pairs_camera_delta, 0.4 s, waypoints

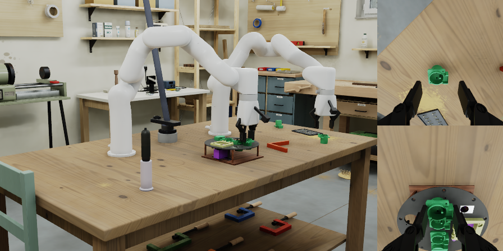R 248 41 1914, -1 98 18, -72 12 -69, 46. L 672 -5 2239, -1 98 18, -99 1 -13, 66. Camera 498, 0 -98 -18

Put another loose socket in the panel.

R: position x=+0 y=+10 z=+2 rotation rx=-0.1 ry=+0.0 rz=+0.0 grip=-9 | L: position x=+0 y=+0 z=+0 rotation rx=+0.0 ry=+0.0 rz=+0.1
